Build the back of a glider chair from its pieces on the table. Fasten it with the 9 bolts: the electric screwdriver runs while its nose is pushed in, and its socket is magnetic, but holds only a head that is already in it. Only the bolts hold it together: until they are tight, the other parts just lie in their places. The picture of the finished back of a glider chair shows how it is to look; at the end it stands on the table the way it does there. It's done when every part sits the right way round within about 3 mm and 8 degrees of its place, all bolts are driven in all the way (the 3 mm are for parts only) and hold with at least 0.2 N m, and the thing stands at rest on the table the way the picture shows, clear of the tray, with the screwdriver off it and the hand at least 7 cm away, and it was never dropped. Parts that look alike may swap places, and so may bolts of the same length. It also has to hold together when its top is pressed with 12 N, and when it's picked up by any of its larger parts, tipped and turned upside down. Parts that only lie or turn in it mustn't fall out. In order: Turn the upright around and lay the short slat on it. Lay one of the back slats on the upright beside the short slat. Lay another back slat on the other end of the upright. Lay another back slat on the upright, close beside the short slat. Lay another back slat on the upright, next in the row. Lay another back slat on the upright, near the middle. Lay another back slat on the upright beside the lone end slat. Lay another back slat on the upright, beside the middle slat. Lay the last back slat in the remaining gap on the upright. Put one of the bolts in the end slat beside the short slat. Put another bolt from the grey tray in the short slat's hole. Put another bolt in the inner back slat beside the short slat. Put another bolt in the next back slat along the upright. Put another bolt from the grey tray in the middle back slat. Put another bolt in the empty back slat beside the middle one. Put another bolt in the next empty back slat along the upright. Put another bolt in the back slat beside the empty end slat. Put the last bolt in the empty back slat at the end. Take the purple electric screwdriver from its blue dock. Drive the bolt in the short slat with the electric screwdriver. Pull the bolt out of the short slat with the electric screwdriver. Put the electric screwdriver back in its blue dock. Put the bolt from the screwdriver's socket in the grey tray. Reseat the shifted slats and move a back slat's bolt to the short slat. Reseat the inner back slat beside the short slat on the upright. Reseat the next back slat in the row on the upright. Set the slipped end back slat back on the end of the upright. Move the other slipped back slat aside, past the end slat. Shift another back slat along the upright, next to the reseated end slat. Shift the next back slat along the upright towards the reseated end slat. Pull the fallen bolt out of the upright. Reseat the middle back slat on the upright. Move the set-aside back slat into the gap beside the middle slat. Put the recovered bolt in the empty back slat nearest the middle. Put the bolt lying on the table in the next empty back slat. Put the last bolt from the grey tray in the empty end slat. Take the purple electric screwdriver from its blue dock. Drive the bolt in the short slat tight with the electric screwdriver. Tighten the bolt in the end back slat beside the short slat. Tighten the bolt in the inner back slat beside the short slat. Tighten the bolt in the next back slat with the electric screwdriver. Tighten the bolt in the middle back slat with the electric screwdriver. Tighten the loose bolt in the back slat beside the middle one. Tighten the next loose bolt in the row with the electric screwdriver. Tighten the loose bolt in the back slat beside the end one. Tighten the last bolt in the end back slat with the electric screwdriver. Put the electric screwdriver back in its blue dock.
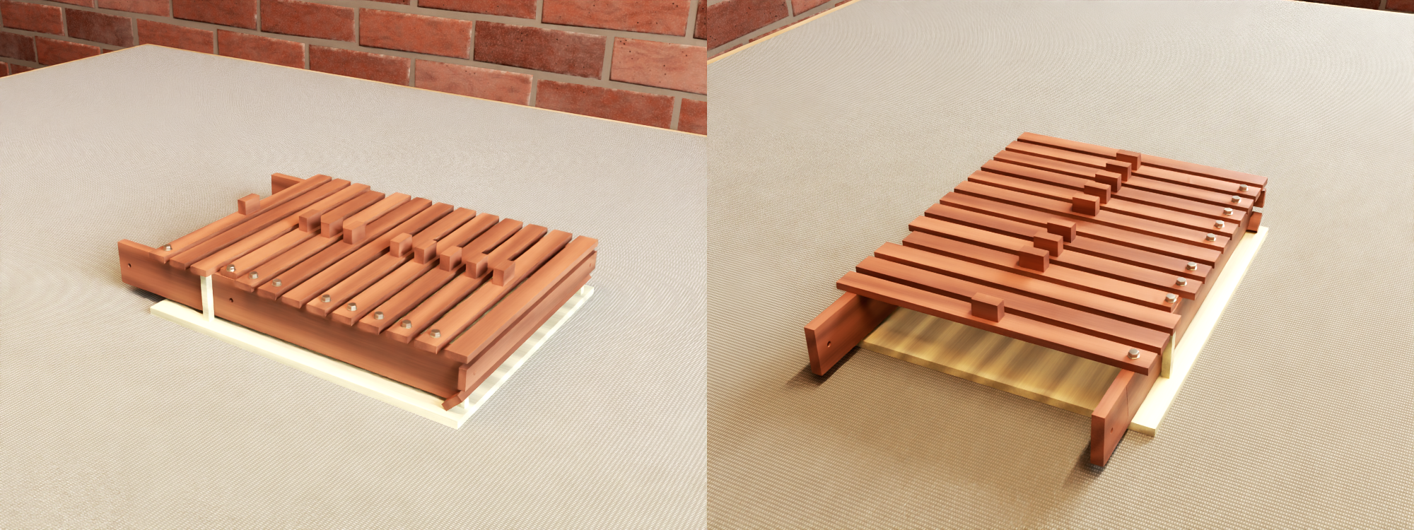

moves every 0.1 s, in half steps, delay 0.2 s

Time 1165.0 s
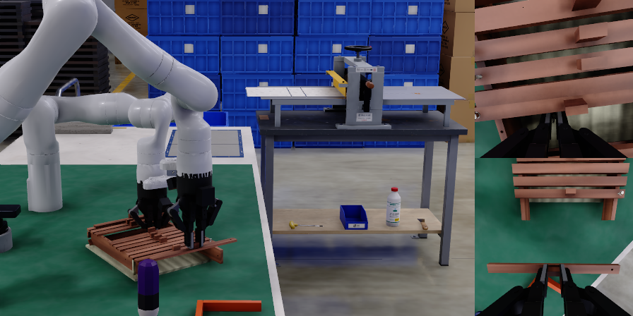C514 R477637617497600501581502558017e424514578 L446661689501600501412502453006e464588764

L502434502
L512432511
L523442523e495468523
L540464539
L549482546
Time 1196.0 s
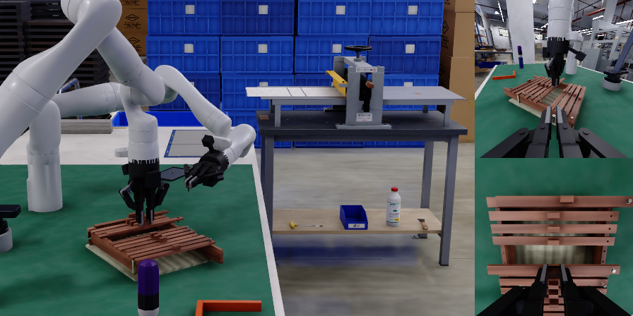C514 R443645677497600501581502558017e426515620 L468636724457517411410495543006e443583826

hold
R500508500502500500500
R500514500
R500518500502500500500
R500516502502500500500
R500514500
R498510500
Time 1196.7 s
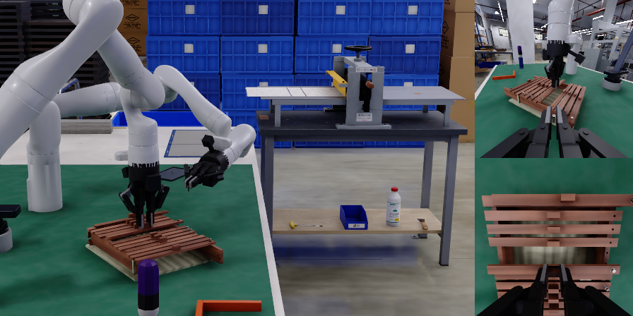C514 R443647677497600501581502558017e427516620 L468636724457517411410495543006e443583826

R498506500
R498506500
hold
hold
hold
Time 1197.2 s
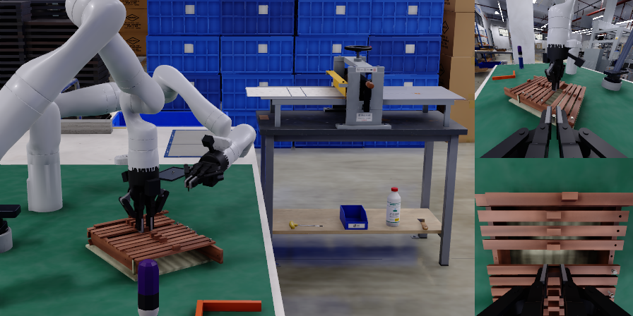C514 R443650677497600502581501558017e428517621 L468636724457517411410495543006e443583826

hold
hold
hold
hold
hold
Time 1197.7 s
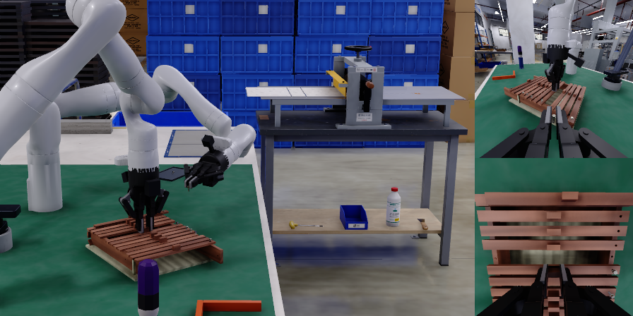C514 R443650677497600502581501558017e428517621 L468636724457517411410495543006e443583826

hold
hold
hold
hold
hold
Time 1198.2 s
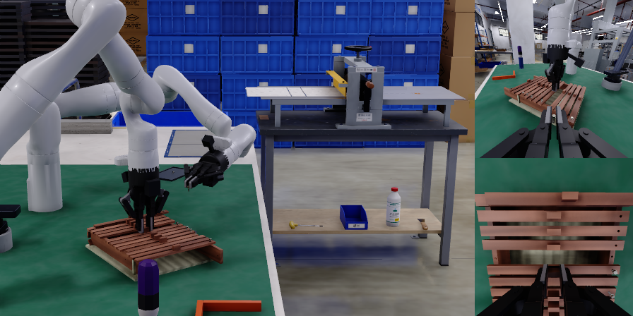C514 R443650677497600502581501558017e428517621 L468636724457517411410495543006e443583826

hold
hold
hold
hold
hold
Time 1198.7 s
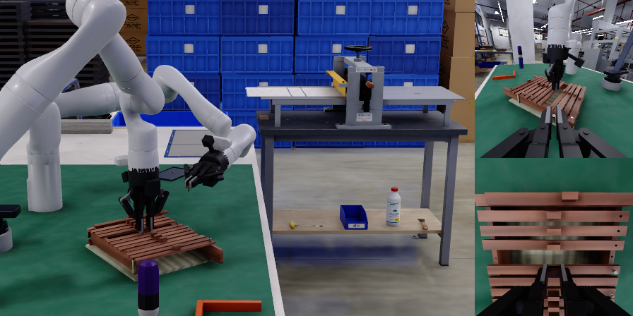C514 R443650677497600502581501558017e428517621 L468636724457517411410495543006e443583826

hold
hold
hold
hold
hold
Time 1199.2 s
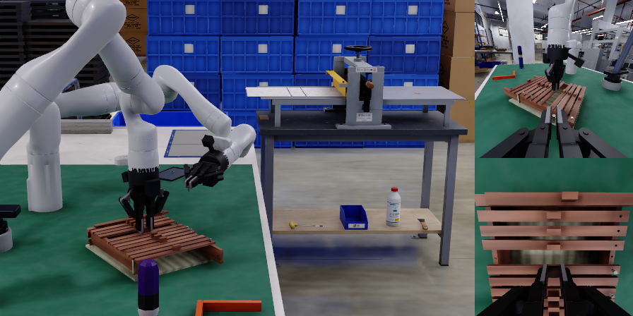C514 R443650677497600502581501558017e428517621 L468636724457517411410495543006e443583826

hold
hold
hold
hold
hold
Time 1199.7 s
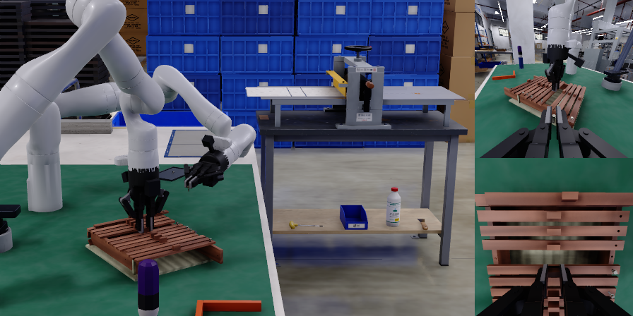C514 R443650677497600502581501558017e428517621 L468636724457517411410495543006e443583826

hold
hold
hold
hold
hold
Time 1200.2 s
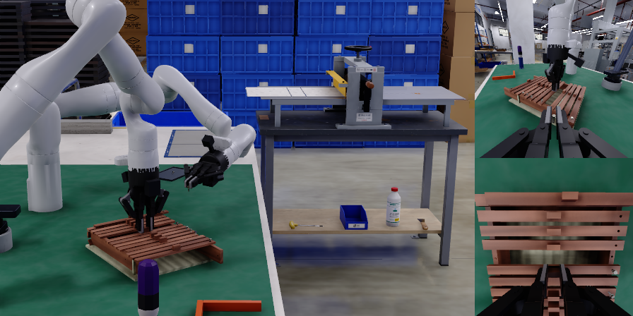C514 R443650677497600502581501558017e428517621 L468636724457517411410495543006e443583826

hold
hold
hold
hold
hold
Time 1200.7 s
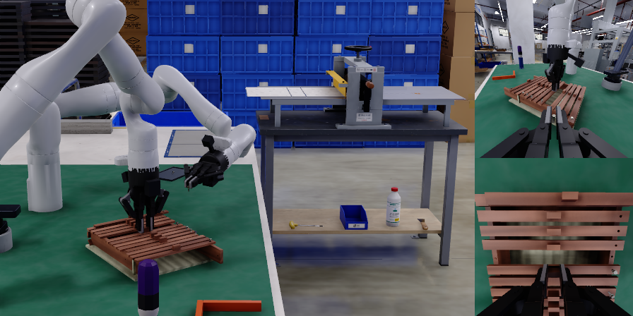C514 R443650677497600502581501558017e428517621 L468636724457517411410495543006e443583826

hold
hold
hold
hold
hold
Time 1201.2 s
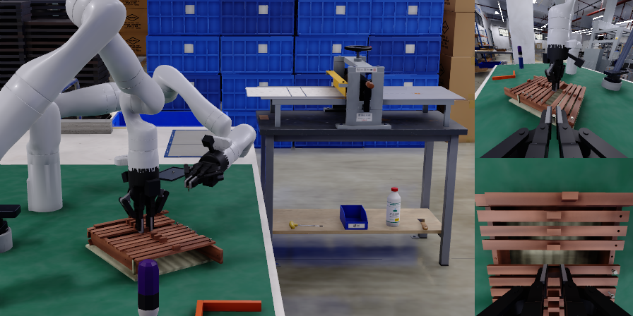C514 R443650677497600502581501558017e428517621 L468636724457517411410495543006e443583826

hold
hold
R500500500500500500514
R500500500500500500511
hold
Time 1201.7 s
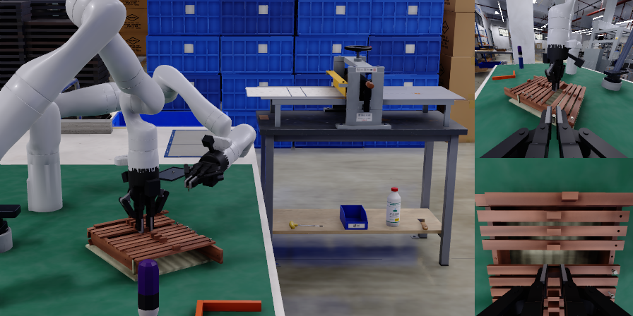C514 R443650677497600502581501558017e428517621 L468636724457517411410495543006e443583826

hold
R500494500
R500478500
R501462504
R496454513
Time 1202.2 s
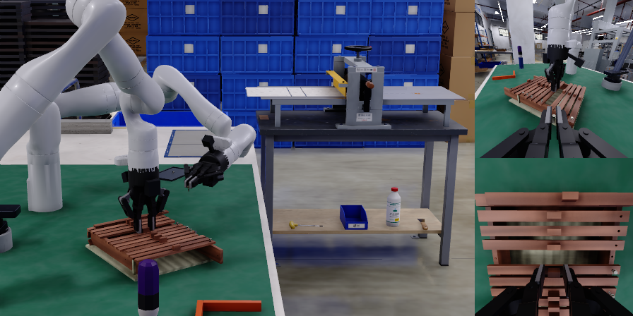C514 R442650677497600502581501558028e428517621 L468636724457517411410495543006e443583826

R489460526500500500505
R482478543
R475496552498500500500
R474502558498500500496
R475502556
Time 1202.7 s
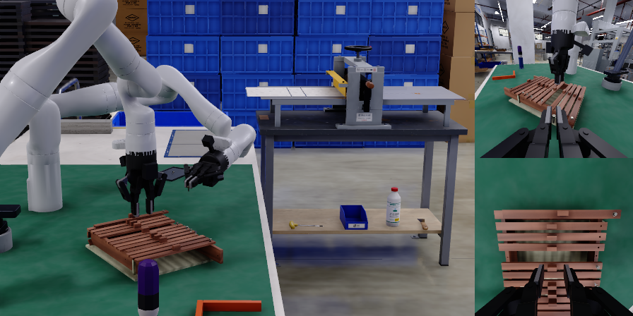C514 R441640682497600502581501558034e424514621 L468636724457517411410495543006e443583826

R475502552
R474502546
R481500537
R485500526
R492500517500500500500
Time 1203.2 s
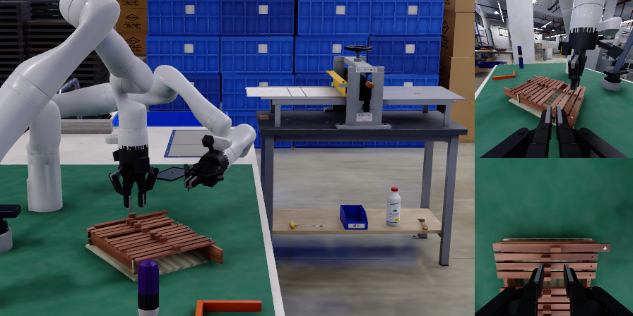C514 R434641695497600501581502558030e423517632 L468636724457517411410495543006e443583826

hold
R498500502
hold
hold
hold
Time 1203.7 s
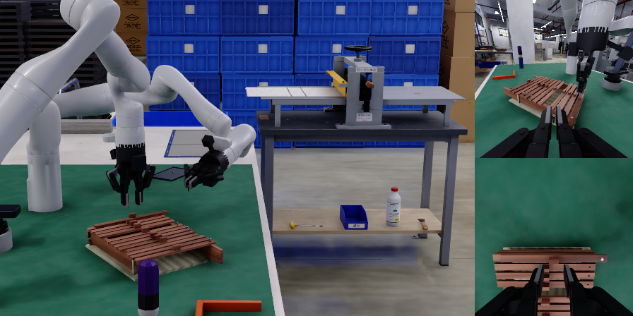C514 R432641701497600501581502558030e422518636 L468636724457517411410495543006e443583826

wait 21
R500510500
R498524502498500500500
R496534501
R498532502
R502524500
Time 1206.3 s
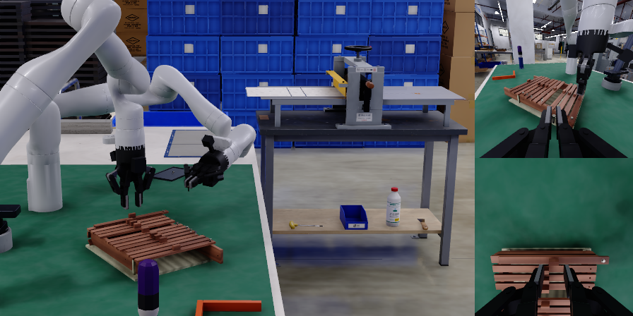C514 R431643701497600501581502558030e423519637 L468636724457517411410495543006e443583826

R500514500
R500506500
hold
hold
R500500500500500500482
